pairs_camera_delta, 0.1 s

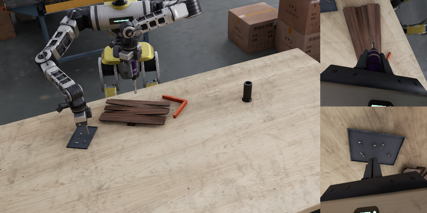R -326 110 1757, 13 81 58, -16 -56 81, 2. L -122 -156 1807, 7 80 59, 49 -54 68, 33. Base. Camera 1139, -7 -81 -59

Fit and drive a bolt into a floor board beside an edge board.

R: position x=+11 y=-29 z=+1 rotation rx=-6.1 ry=-6.6 rz=-1.1 grip=-2 | L: position x=+0 y=-1 z=+0 rotation rx=-0.1 ry=+0.0 rz=-0.1 grip=-18 | base forward=+0 left=+0 turn_left=+0.0
